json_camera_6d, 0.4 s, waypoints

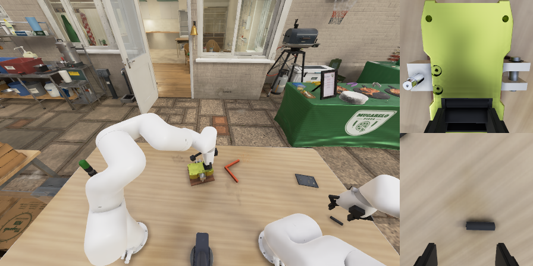R 700 389 660, 0 76 65, 75 43 -51, 66. L 47 195 853, -1 75 66, -24 -64 73, 48. Camera 816, 0 -75 -66
{"right": {"position": [0.700, 0.389, 0.660], "rotation": [0.666, -0.488, 0.564, 0.746, 0.434, -0.506], "gripper": 0.066}, "left": {"position": [0.047, 0.195, 0.853], "rotation": [-0.971, 0.153, -0.186, -0.241, -0.642, 0.728], "gripper": 0.048}}

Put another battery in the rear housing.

{"right": {"position": [0.700, 0.389, 0.660], "rotation": [0.667, -0.488, 0.563, 0.745, 0.434, -0.506], "gripper": 0.066}, "left": {"position": [0.048, 0.197, 0.856], "rotation": [-0.971, 0.154, -0.186, -0.241, -0.642, 0.728], "gripper": 0.038}}
